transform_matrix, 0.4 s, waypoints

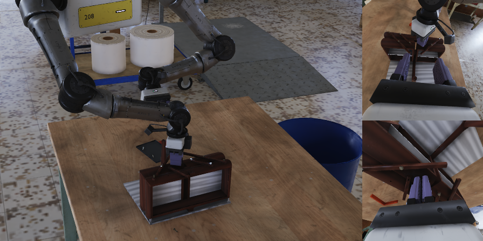R 470 39 178, 0 0 -100, -69 73 0, 5. L 311 84 274, 90 -25 -36, -27 -96 0, 54. Base. Camera 1778 -906 1174, -71 52 -46, 58 81 2
right matrix: -0.726 -0.688 0.002 0.470 -0.688 0.726 -0.002 0.039 0.000 -0.003 -1.000 0.178; gripper: 0.005
left matrix: 0.350 -0.268 0.898 0.311 -0.098 -0.964 -0.249 0.084 0.932 -0.001 -0.364 0.274; gripper: 0.054
base: 0.000 0.000 0.000

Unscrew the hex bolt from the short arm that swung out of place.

right matrix: -0.976 0.219 0.003 0.467 0.219 0.976 0.002 0.039 -0.003 0.003 -1.000 0.177; gripper: 0.000
left matrix: 0.350 -0.268 0.898 0.310 -0.098 -0.964 -0.249 0.084 0.931 -0.001 -0.364 0.273
